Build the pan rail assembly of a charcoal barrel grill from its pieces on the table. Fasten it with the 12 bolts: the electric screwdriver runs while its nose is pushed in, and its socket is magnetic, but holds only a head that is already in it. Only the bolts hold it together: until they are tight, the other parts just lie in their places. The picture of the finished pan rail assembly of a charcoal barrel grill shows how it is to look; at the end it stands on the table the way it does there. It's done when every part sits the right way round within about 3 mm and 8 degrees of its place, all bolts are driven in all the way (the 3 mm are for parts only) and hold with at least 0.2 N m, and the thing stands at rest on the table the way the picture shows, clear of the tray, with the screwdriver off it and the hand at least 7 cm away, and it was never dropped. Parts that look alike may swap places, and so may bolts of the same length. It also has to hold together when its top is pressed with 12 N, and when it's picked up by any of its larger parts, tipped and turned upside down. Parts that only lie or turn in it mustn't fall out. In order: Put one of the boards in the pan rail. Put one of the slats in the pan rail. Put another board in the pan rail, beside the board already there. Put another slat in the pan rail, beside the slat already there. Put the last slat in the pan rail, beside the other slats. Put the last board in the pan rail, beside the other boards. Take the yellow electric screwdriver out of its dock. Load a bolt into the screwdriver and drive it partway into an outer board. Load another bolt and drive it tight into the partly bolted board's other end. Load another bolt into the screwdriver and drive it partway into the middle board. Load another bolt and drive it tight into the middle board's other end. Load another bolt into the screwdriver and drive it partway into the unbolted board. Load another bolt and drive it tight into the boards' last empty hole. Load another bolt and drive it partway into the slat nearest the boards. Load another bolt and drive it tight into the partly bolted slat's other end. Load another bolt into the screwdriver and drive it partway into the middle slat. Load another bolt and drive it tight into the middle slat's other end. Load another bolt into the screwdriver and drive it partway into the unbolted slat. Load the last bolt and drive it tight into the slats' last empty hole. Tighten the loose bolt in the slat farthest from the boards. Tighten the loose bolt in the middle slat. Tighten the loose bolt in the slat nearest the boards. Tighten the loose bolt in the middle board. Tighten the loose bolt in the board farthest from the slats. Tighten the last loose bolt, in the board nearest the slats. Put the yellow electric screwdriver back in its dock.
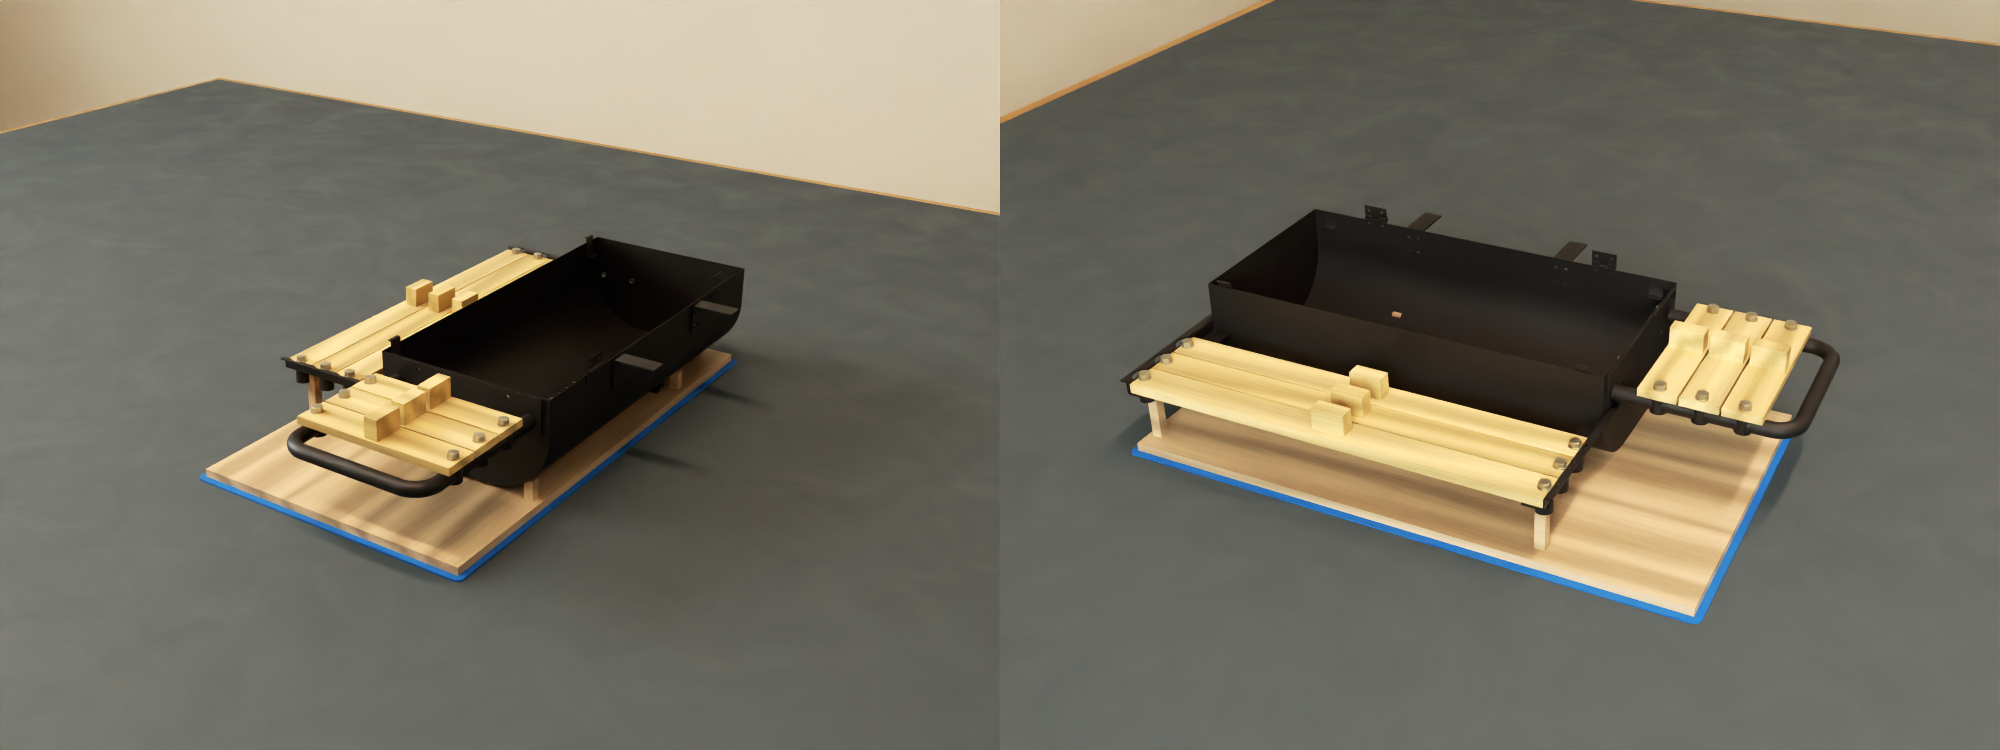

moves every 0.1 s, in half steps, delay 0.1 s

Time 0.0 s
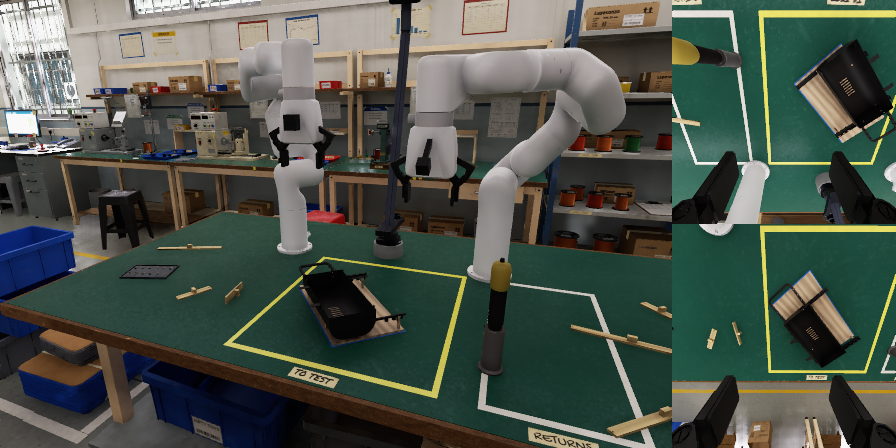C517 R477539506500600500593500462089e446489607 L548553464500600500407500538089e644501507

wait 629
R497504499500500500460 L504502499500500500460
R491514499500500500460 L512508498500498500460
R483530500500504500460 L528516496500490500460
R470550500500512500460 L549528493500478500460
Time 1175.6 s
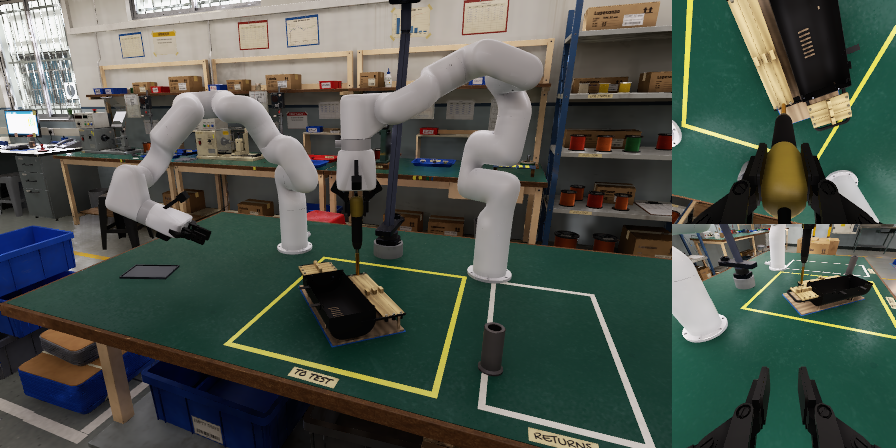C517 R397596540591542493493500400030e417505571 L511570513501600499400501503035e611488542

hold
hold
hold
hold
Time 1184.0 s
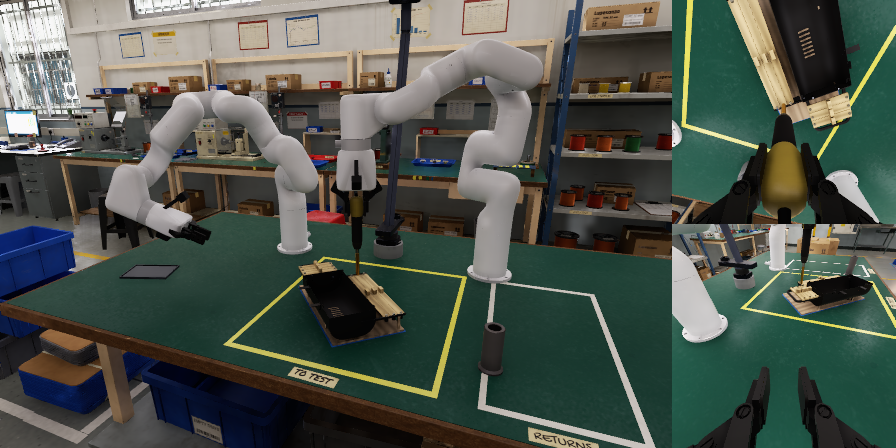C517 R397596540591542493493500400030e417505571 L511570513501600499400501503035e611488542

hold
hold
hold
hold
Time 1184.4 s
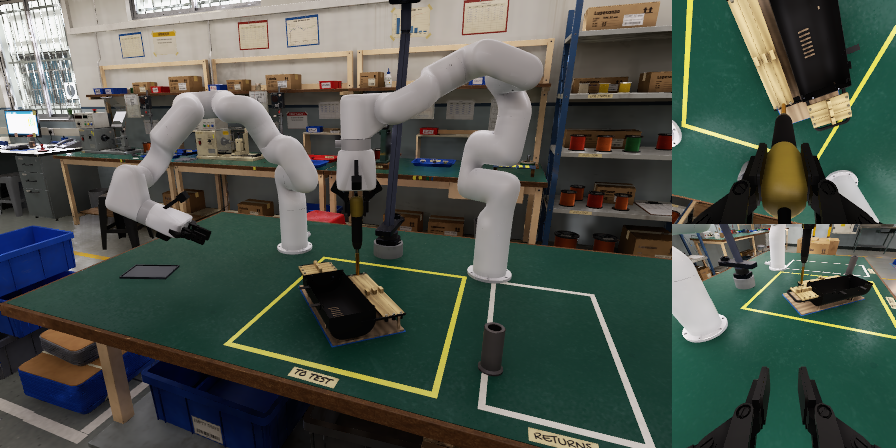C517 R397596540591542493493500400030e417505571 L511570513501600499400501503035e611488542

hold
hold
hold
hold
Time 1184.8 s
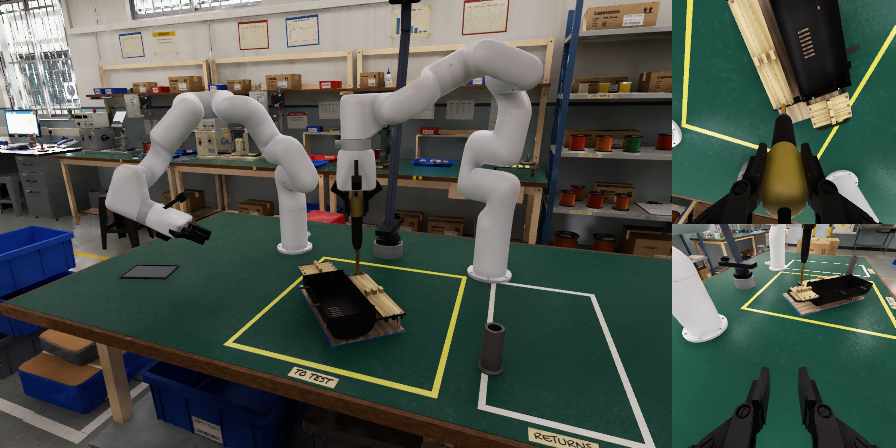C517 R397596540591542493493500400030e417505571 L511570513501600499400501503035e611488542

hold
hold
hold
hold
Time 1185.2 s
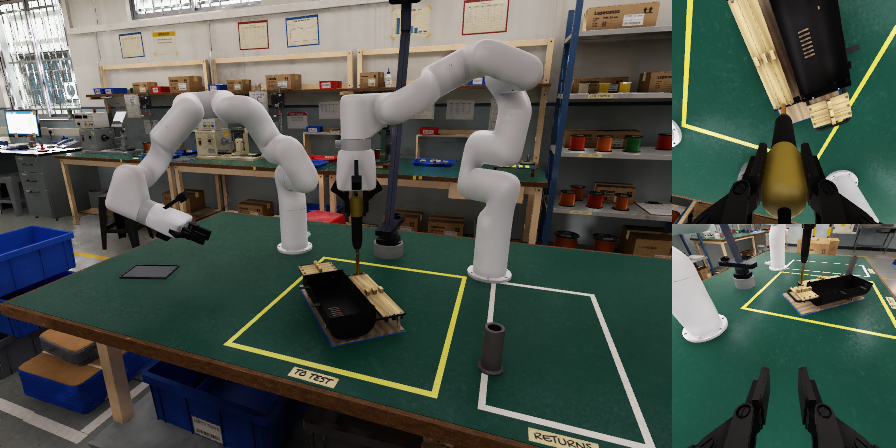C517 R397596540591542493493500400030e417505571 L511570513501600499400501503035e611488542

hold
hold
hold
hold
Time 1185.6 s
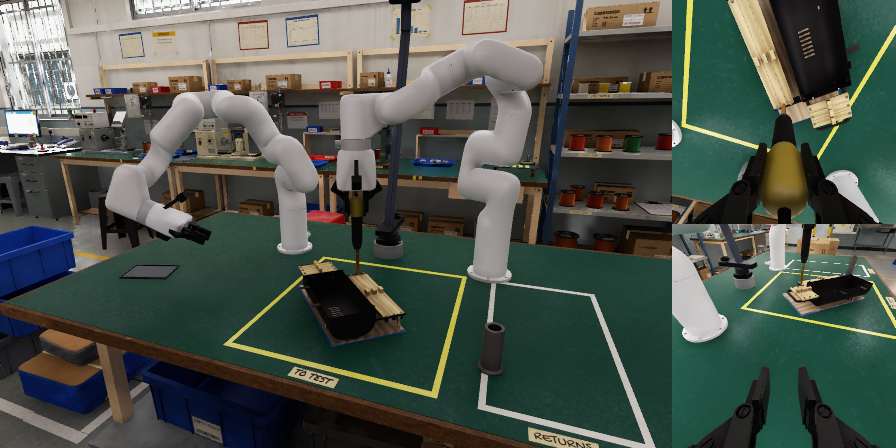C517 R397596540591542493493500400030e417505571 L511570513501600499400501503035e611488542

hold
hold
hold
hold
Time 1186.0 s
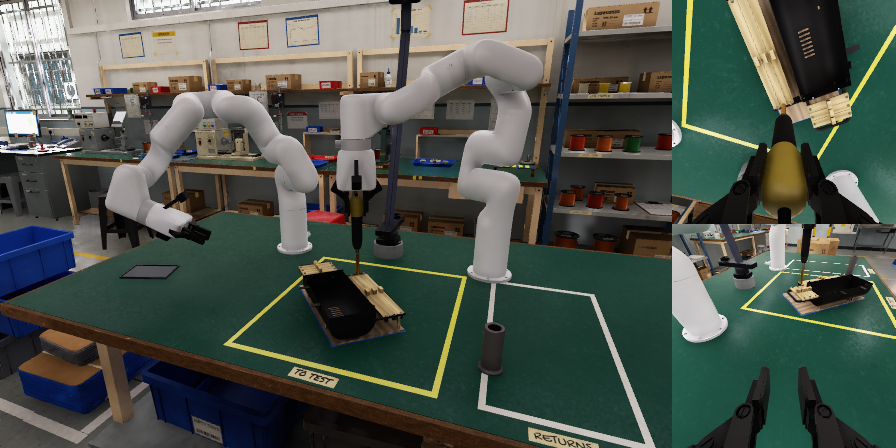C517 R397596540591542493493500400030e417505571 L511570513501600499400501503035e611488542

hold
hold
hold
hold
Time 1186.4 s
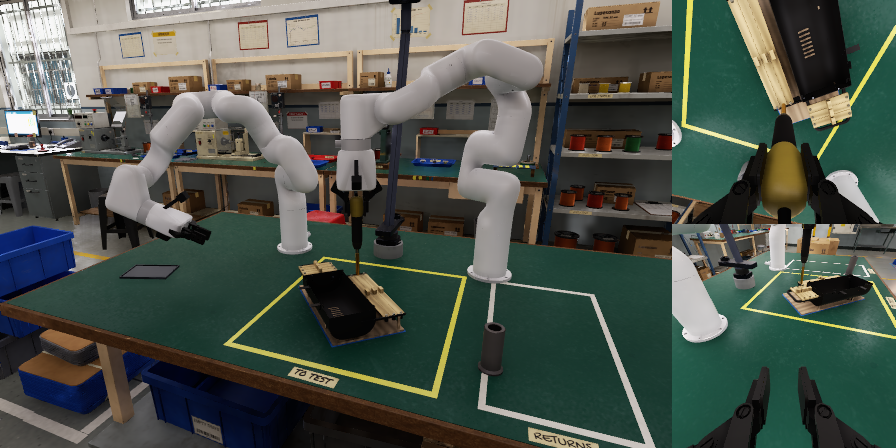C517 R397596540591542493493500400030e417505571 L511570513501600499400501503035e611488542

hold
hold
hold
hold
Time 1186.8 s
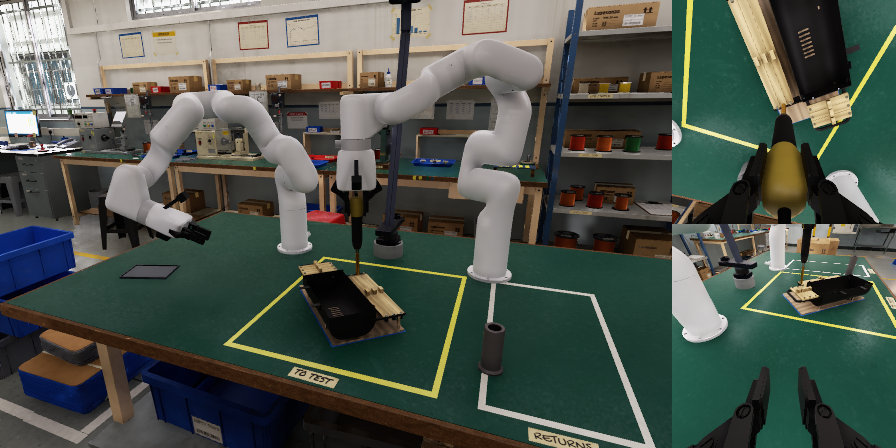C517 R397596540591542493493500400030e417505571 L511570513501600499400501503035e611488542

hold
hold
hold
hold
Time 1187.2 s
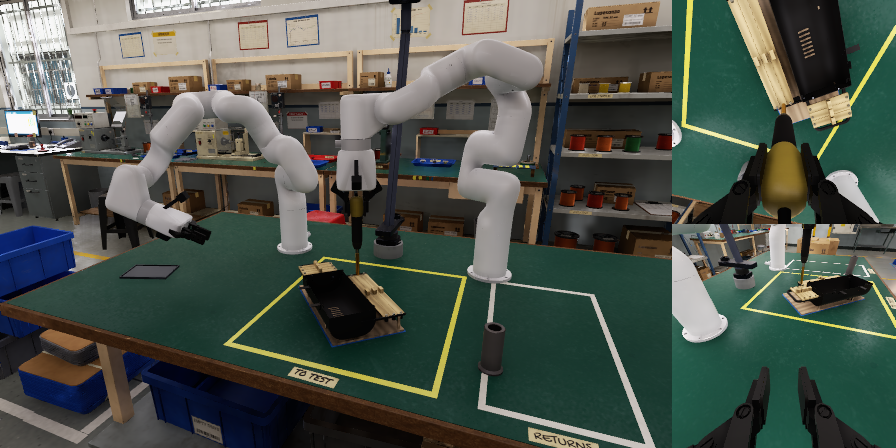C517 R397596540591542493493500400030e417505571 L511570513501600499400501503035e611488542

hold
hold
hold
hold
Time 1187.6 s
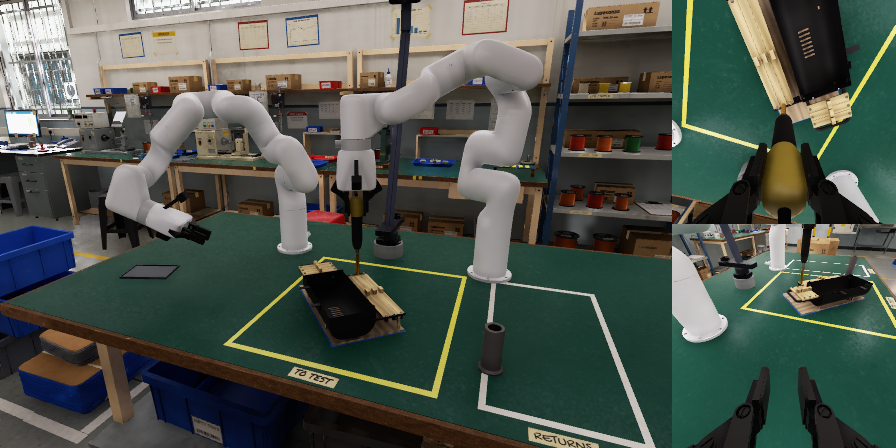C517 R397596540591542493493500400030e417505571 L511570513501600499400501503035e611488542

hold
hold
hold
hold
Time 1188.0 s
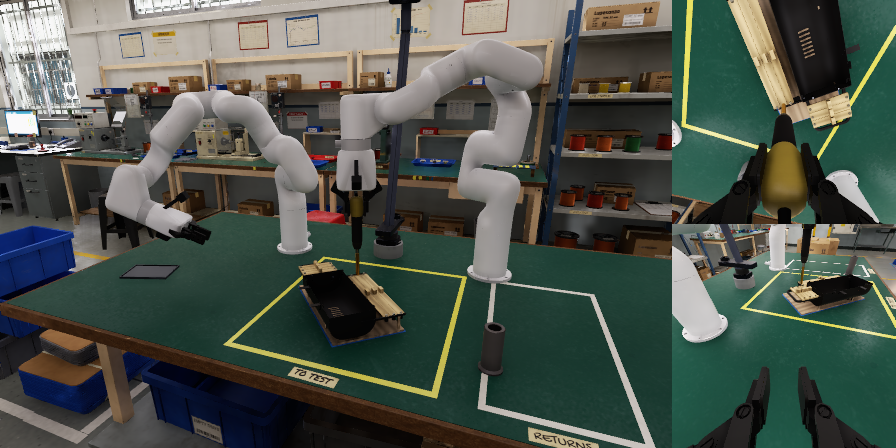C517 R397596540591542493493500400030e417505571 L511570513501600499400501503035e611488542

hold
hold
hold
hold
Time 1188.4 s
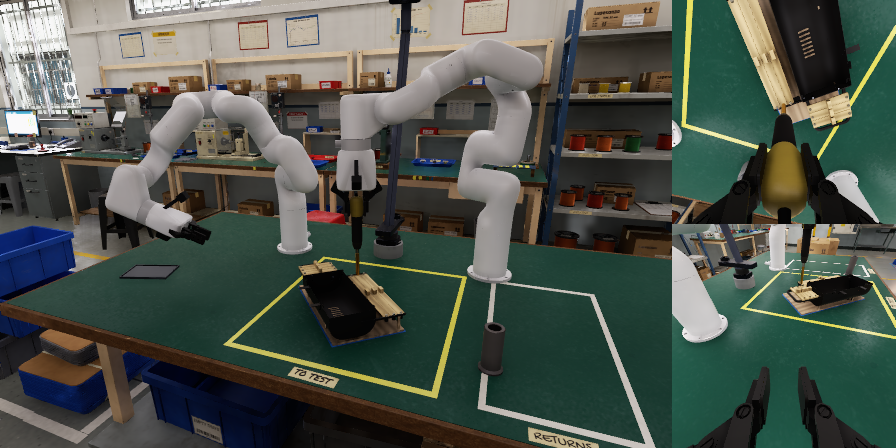C517 R397596540591542493493500400030e417505571 L511570513501600499400501503035e611488542

hold
hold
hold
hold
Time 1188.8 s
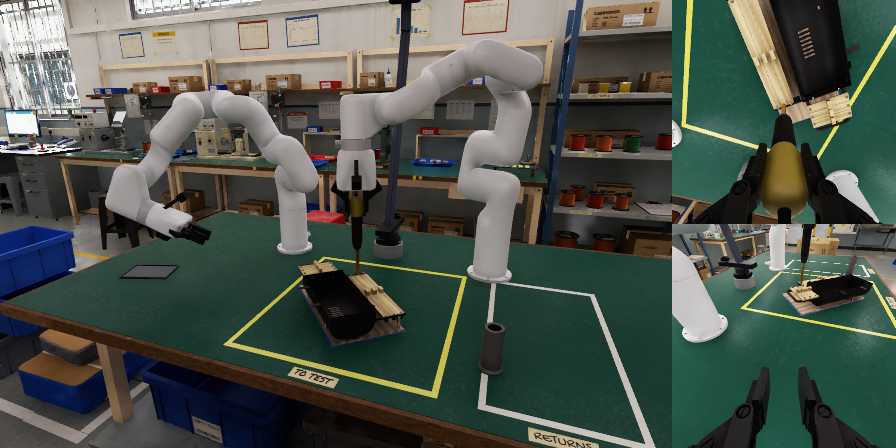C517 R397596540591542493493500400030e417505571 L511570513501600499400501503035e611488542

hold
hold
hold
hold
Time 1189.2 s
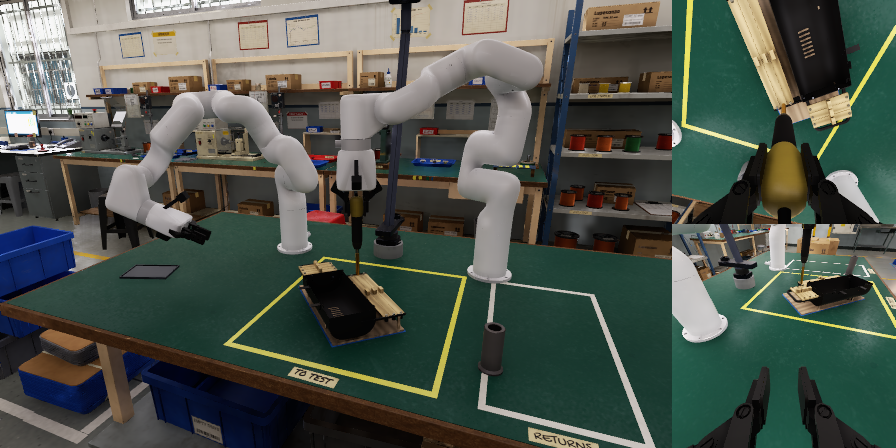C517 R397596540591542493493500400030e417505571 L511570513501600499400501503035e611488542

hold
hold
hold
hold
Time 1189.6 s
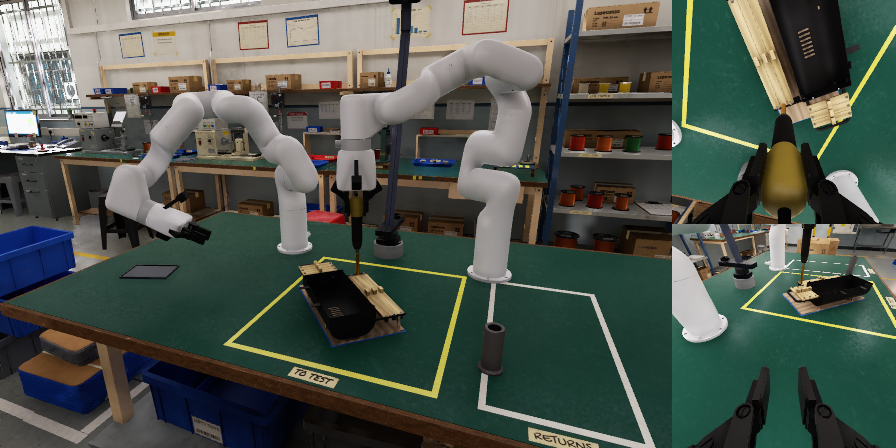C517 R397596540591542493493500400030e417505571 L511570513501600499400501503035e611488542

hold
hold
hold
hold
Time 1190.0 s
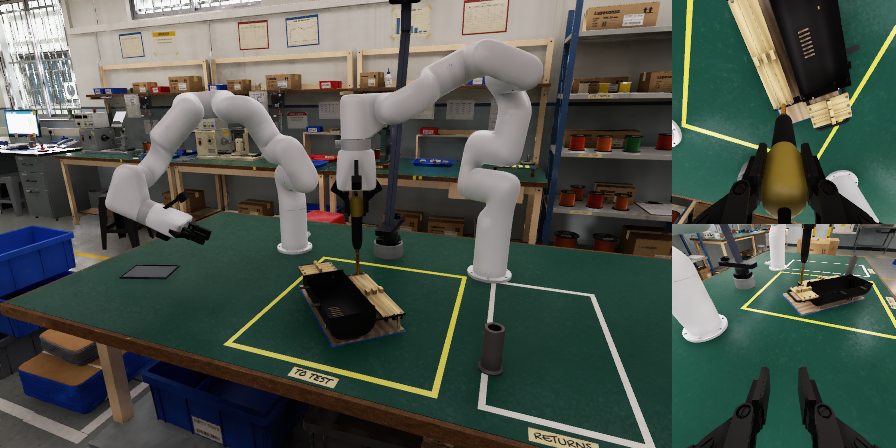C517 R397596540591542493493500400030e417505571 L511570513501600499400501503035e611488542

hold
hold
hold
hold
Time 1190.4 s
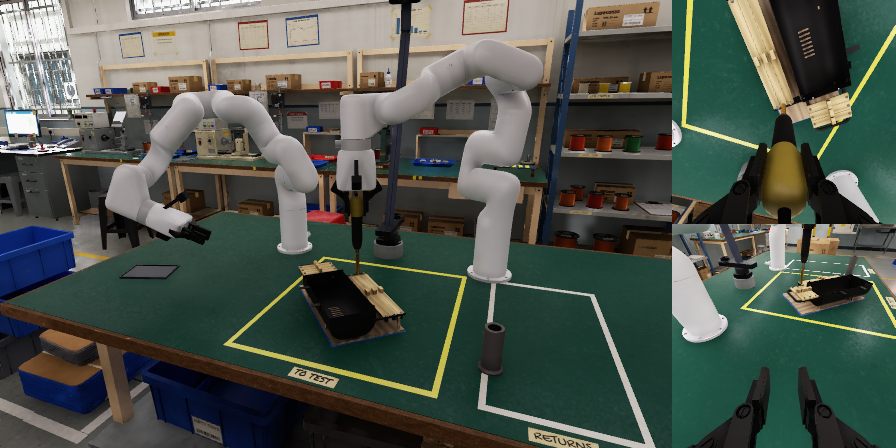C517 R397596540591542493493500400030e417505571 L511570513501600499400501503035e611488542

hold
hold
hold
hold
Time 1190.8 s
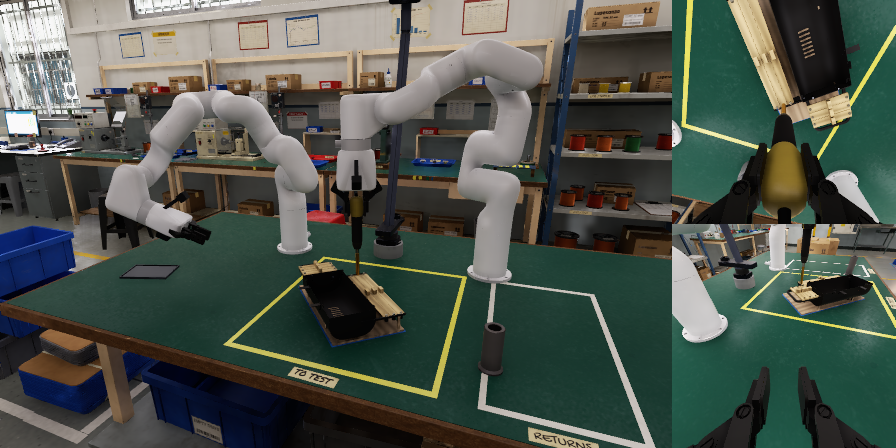C517 R397596540591542493493500400030e417505571 L511570513501600499400501503035e611488542

hold
hold
hold
hold
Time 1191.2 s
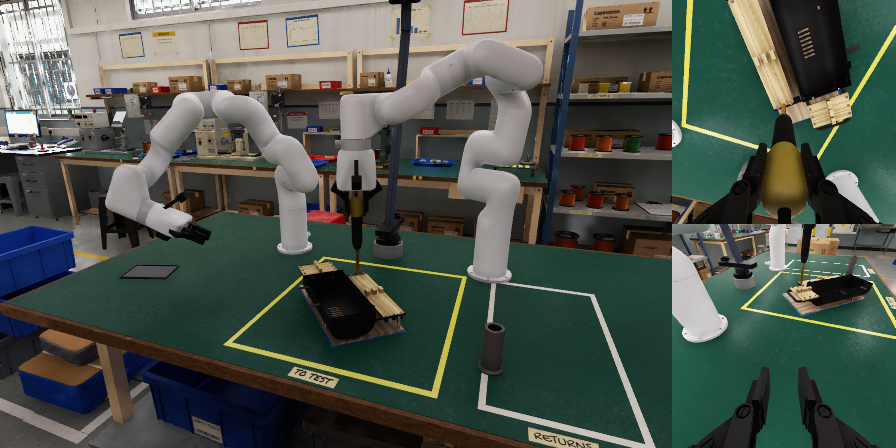C517 R397596540591542493493500400030e417505571 L511570513501600499400501503035e611488542

hold
hold
hold
hold
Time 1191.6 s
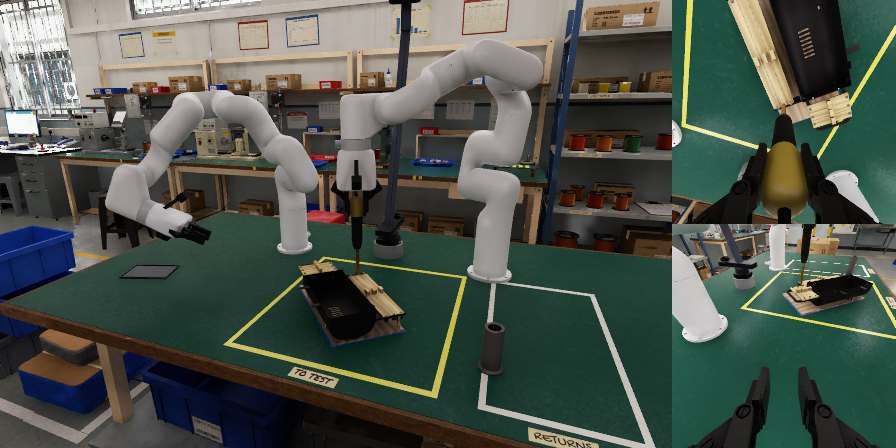C517 R397596540591542493493500400030e417505571 L511570513501600499400501503035e611488542

hold
hold
hold
hold
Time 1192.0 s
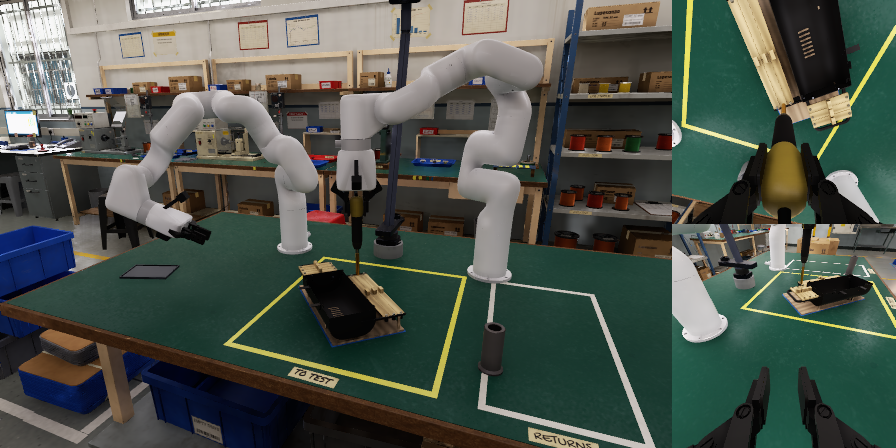C517 R397596540591542493493500400030e417505571 L511570513501600499400501503035e611488542

hold
hold
hold
hold
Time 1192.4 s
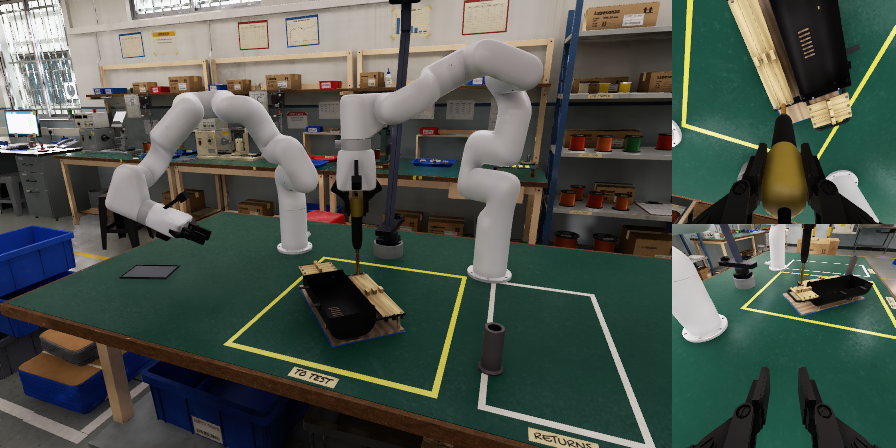C517 R397596540591542493493500400030e417505571 L511570513501600499400501503035e611488542

hold
hold
hold
hold
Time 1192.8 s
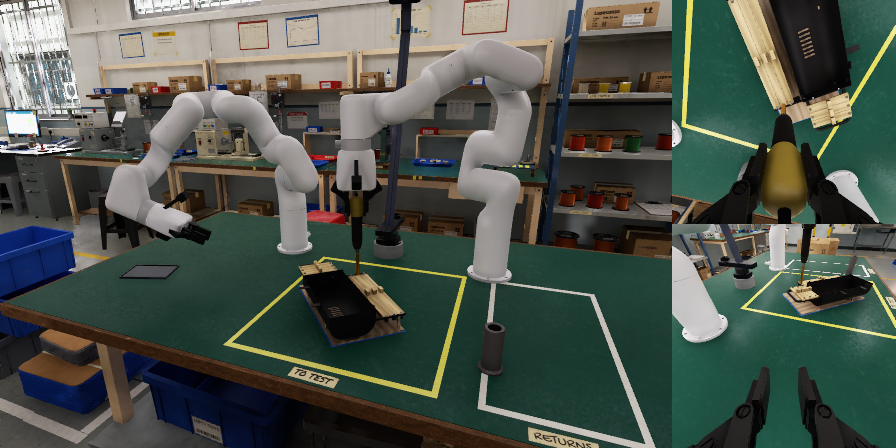C517 R397596540591542493493500400030e417505571 L511570513501600499400501503035e611488542

hold
hold
hold
hold
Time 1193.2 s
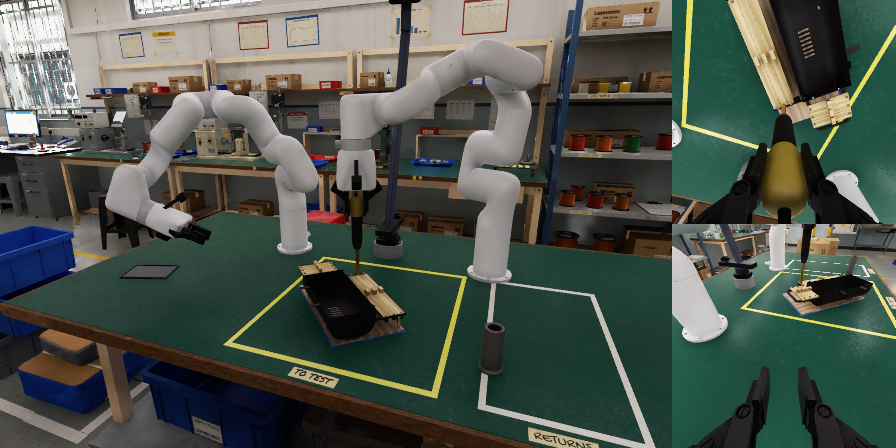C517 R397596540591542493493500400030e417505571 L511570513501600499400501503035e611488542

hold
hold
hold
hold
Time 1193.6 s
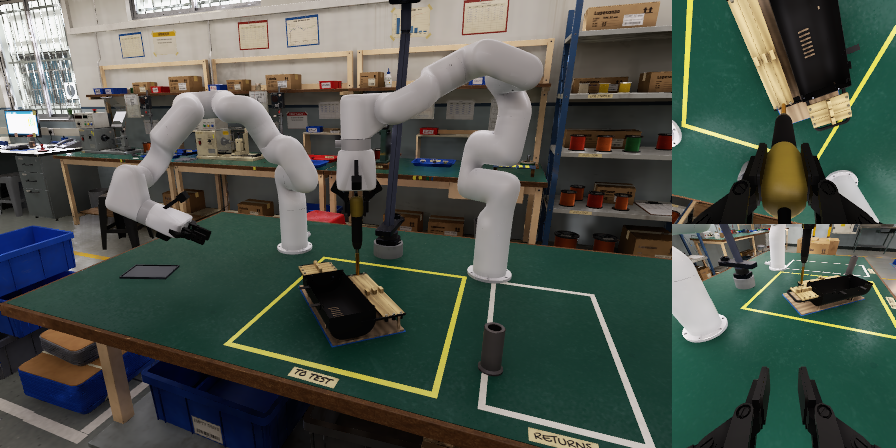C517 R397596540591542493493500400030e417505571 L511570513501600499400501503035e611488542

hold
hold
hold
hold
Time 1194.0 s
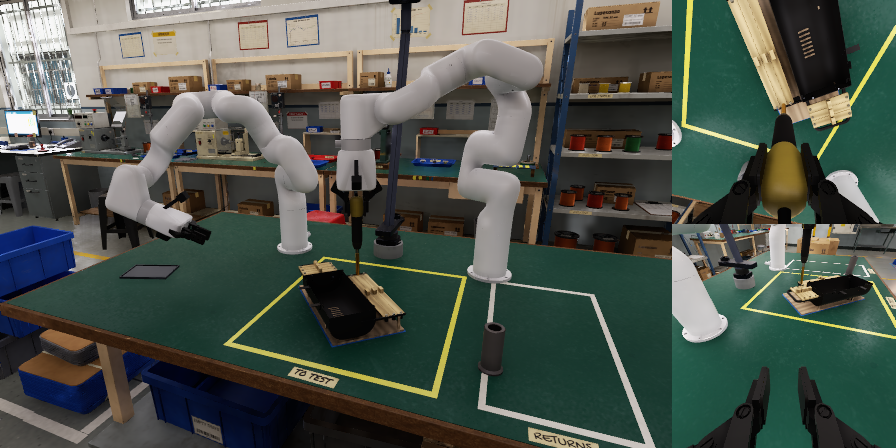C517 R397596540591542493493500400030e417505571 L511570513501600499400501503035e611488542

hold
hold
hold
hold
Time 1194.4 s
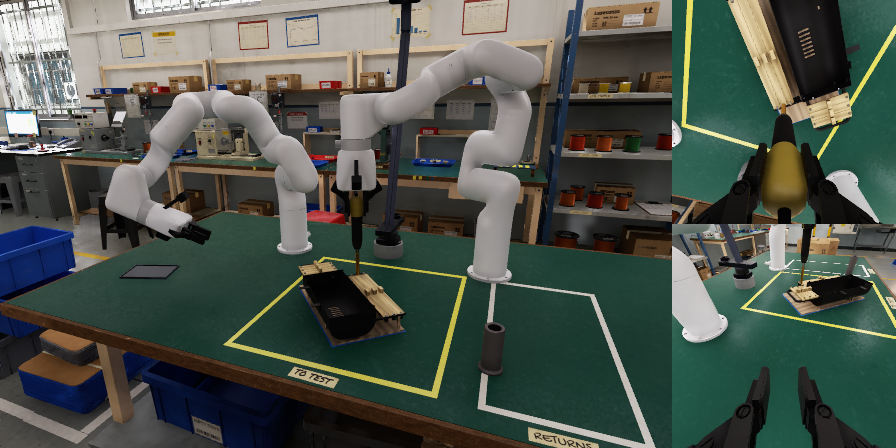C517 R397596540591542493493500400030e417505571 L511570513501600499400501503035e611488542

hold
hold
hold
hold
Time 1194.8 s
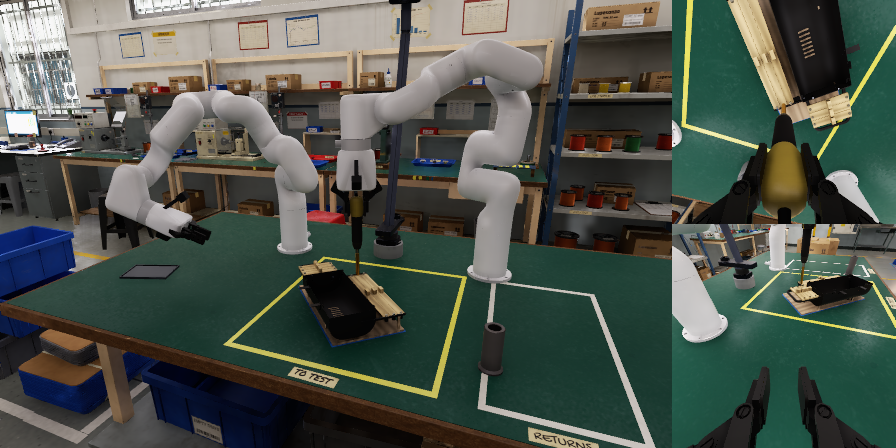C517 R397596540591542493493500400030e417505571 L511570513501600499400501503035e611488542

hold
hold
hold
hold
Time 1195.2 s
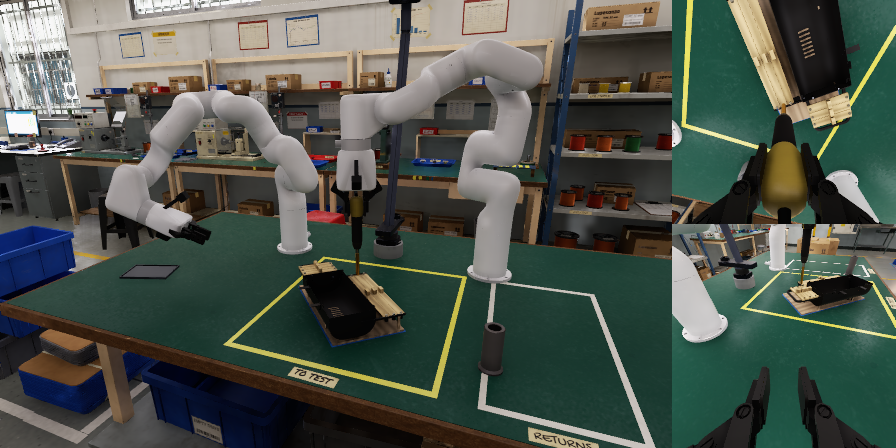C517 R397596540591542493493500400030e417505571 L511570513501600499400501503035e611488542

hold
hold
hold
hold
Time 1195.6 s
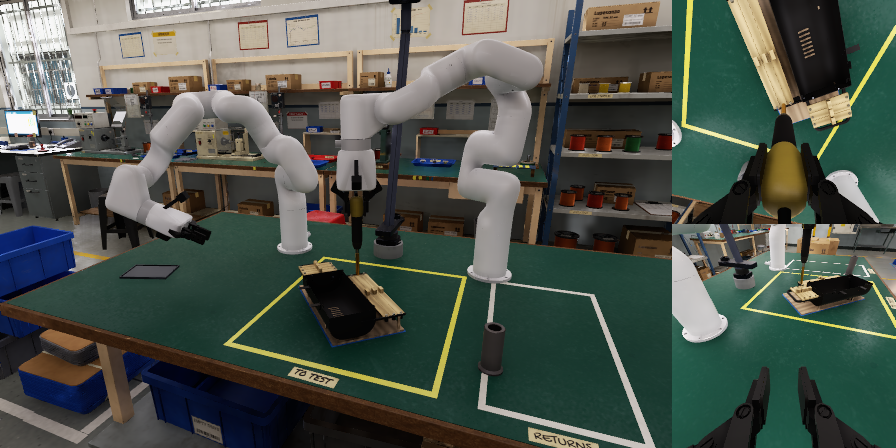C517 R397596540591542493493500400030e417505571 L511570513501600499400501503035e611488542

hold
hold
hold
hold
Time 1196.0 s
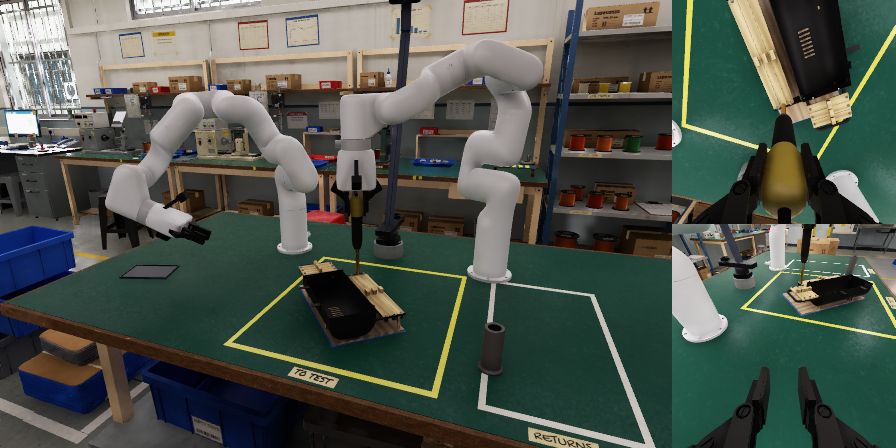C517 R397596540591542493493500400030e417505571 L511570513501600499400501503035e611488542

hold
hold
hold
hold
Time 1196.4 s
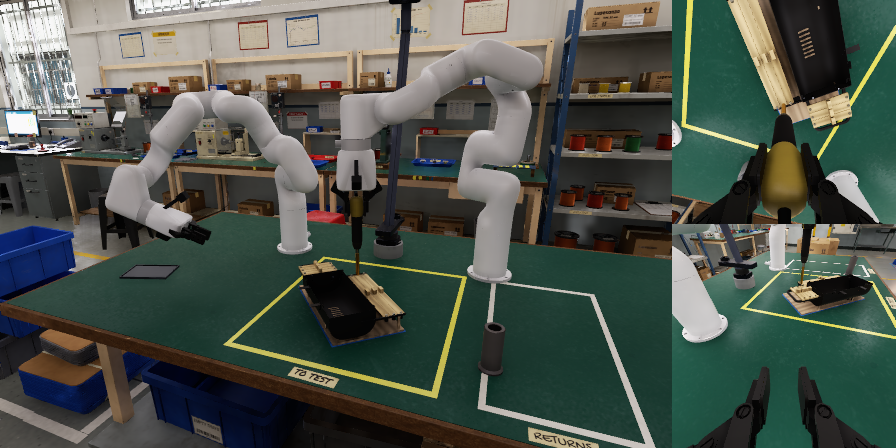C517 R397596540591542493493500400030e417505571 L511570513501600499400501503035e611488542

hold
hold
hold
hold
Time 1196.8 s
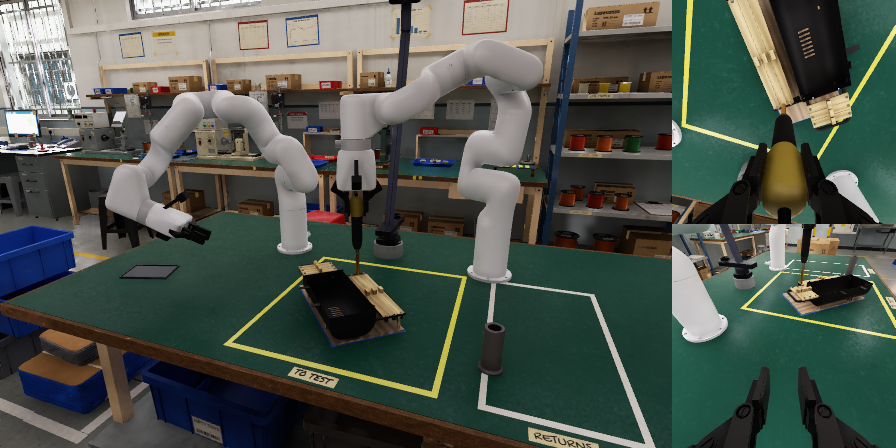C517 R397596540591542493493500400030e417505571 L511570513501600499400501503035e611488542

hold
hold
hold
hold
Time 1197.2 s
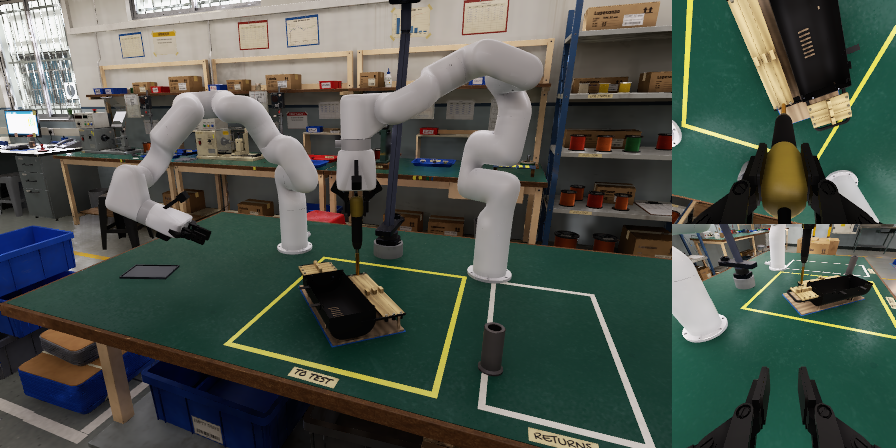C517 R397596540591542493493500400030e417505571 L511570513501600499400501503035e611488542

hold
hold
hold
hold
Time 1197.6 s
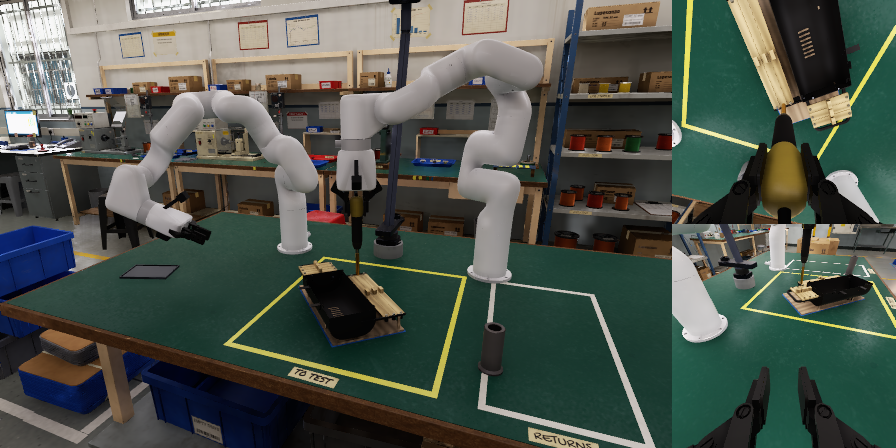C517 R397596540591542493493500400030e417505571 L511570513501600499400501503035e611488542

hold
hold
hold
hold
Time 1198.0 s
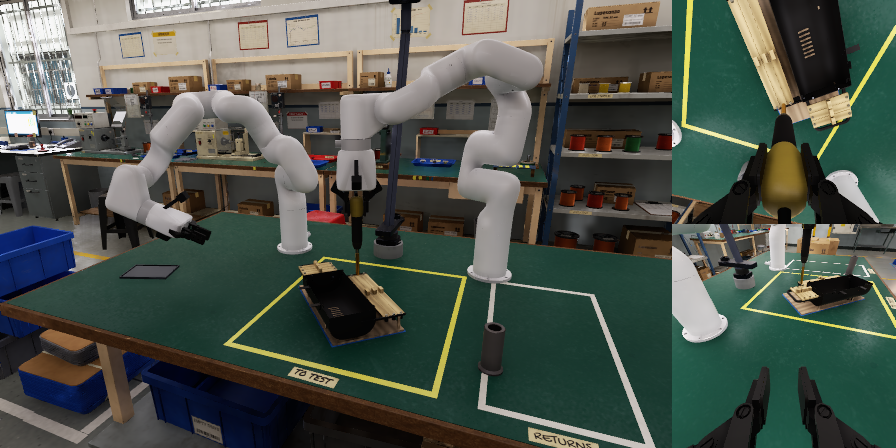C517 R397596540591542493493500400030e417505571 L511570513501600499400501503035e611488542

hold
hold
hold
hold
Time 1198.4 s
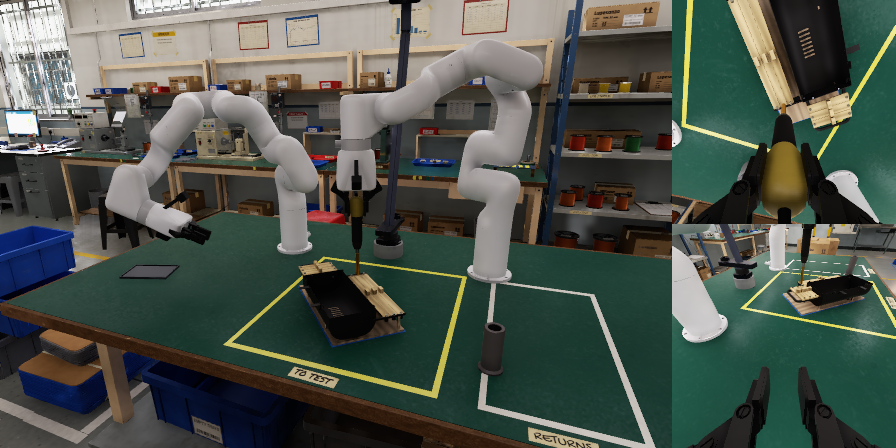C517 R397596540591542493493500400030e417505571 L511570513501600499400501503035e611488542

hold
hold
hold
hold
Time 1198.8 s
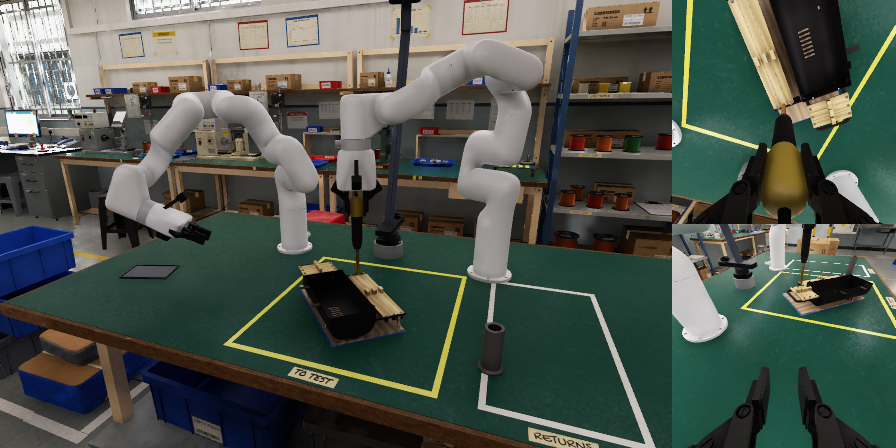C517 R397596540591542493493500400030e417505571 L511570513501600499400501503035e611488542

hold
hold
hold
hold
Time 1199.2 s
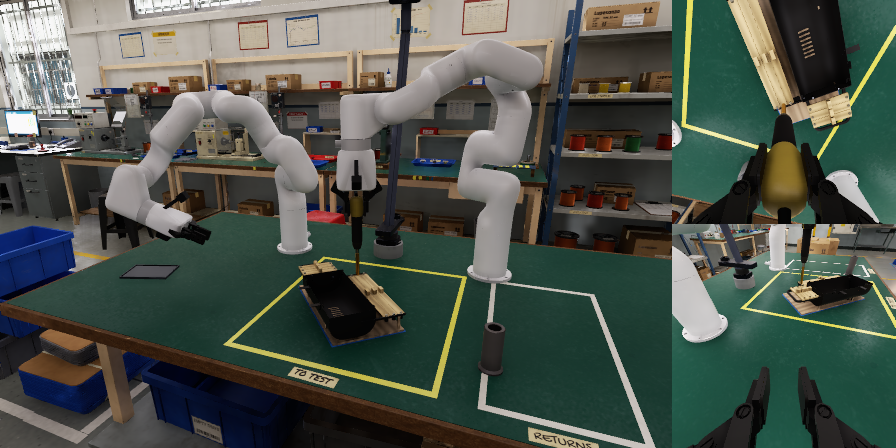C517 R397596540591542493493500400030e417505571 L511570513501600499400501503035e611488542

hold
hold
hold
hold
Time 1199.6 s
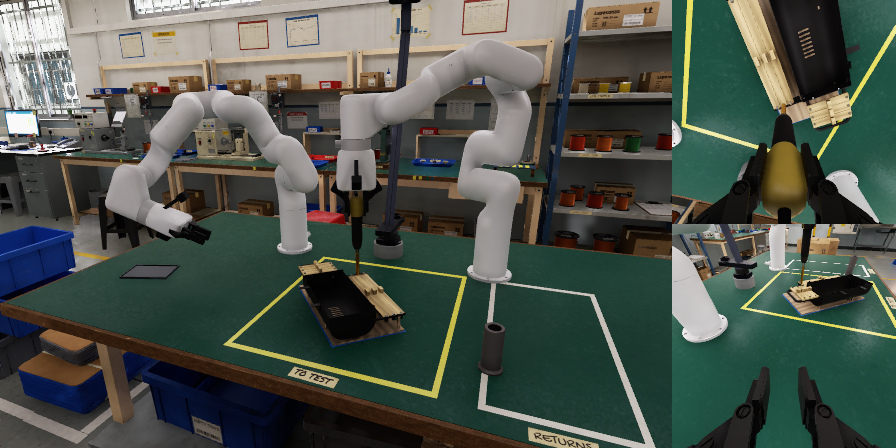C517 R397596540591542493493500400030e417505571 L511570513501600499400501503035e611488542

hold
hold
hold
hold
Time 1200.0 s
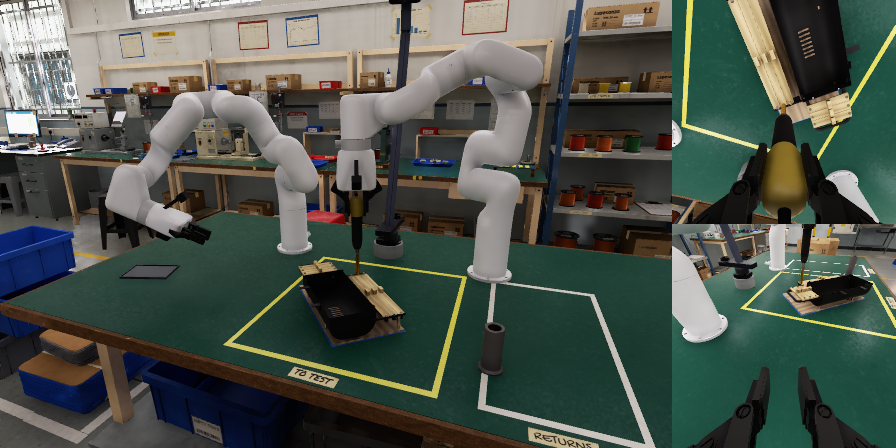C517 R397596540591542493493500400030e417505571 L511570513501600499400501503035e611488542

hold
hold
hold
hold
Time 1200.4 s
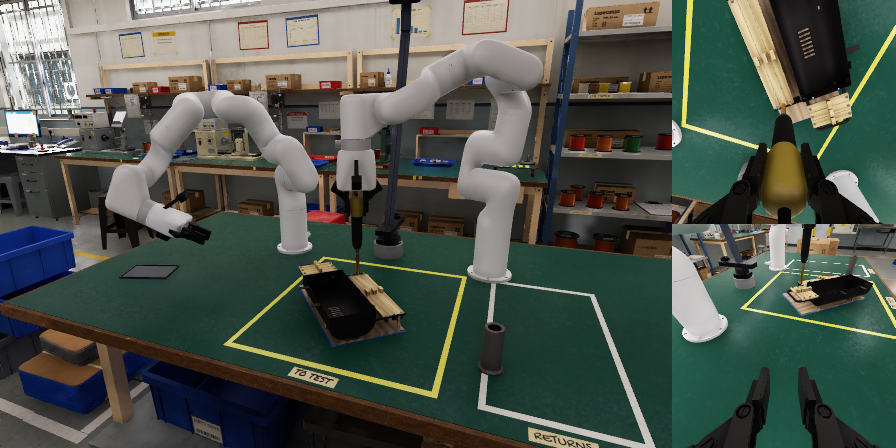C517 R397596540591542493493500400030e417505571 L511570513501600499400501503035e611488542

hold
hold
hold
hold
